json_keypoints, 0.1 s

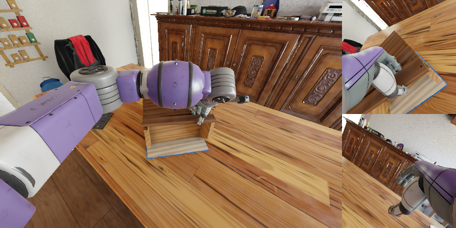R 539 -350 302, 51 12 -85, 86 0 52, 58, tips 15 10 125, 24 84 125, 7 83 126, -10 40 66. L 581 99 209, -5 10 -99, -88 -47 -1, 30, tips 15 -23 124, 23 -68 125, 5 -68 125, -10 -43 56. Base. Head 23 39. Camera 166 34 561, 71 31 -63, 40 -92 0
{"right": {"points": [477.7, -364.9, 404.2, 505.8, -350.3, 282.0, 572.9, -350.0, 322.6], "thumb": [14.9, 10.1, 124.6], "index": [23.7, 83.7, 125.1], "middle": [6.6, 83.4, 125.5], "ring": [-9.8, 39.9, 66.0]}, "left": {"points": [586.3, 86.3, 327.9, 558.4, 86.9, 208.5, 602.7, 110.4, 208.8], "thumb": [15.4, -23.3, 124.3], "index": [23.1, -68.4, 125.4], "middle": [5.3, -68.4, 124.8], "ring": [-9.8, -42.9, 55.5]}, "base": [0.0, 0.0, 0.000], "head": [0.410, 0.684]}

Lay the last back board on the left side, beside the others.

{"right": {"points": [477.6, -364.9, 404.2, 505.6, -350.3, 281.9, 573.0, -350.0, 322.7], "thumb": [14.9, 9.4, 124.1], "index": [23.7, 83.5, 125.1], "middle": [6.6, 83.5, 125.1], "ring": [-9.9, 39.9, 66.1]}, "left": {"points": [585.7, 86.8, 325.9, 565.0, 90.0, 206.4, 595.9, 106.7, 206.6], "thumb": [18.4, -60.3, 110.3], "index": [21.7, -49.2, 119.4], "middle": [5.4, -49.8, 116.6], "ring": [-9.8, -42.1, 56.0]}, "head": [0.410, 0.681]}
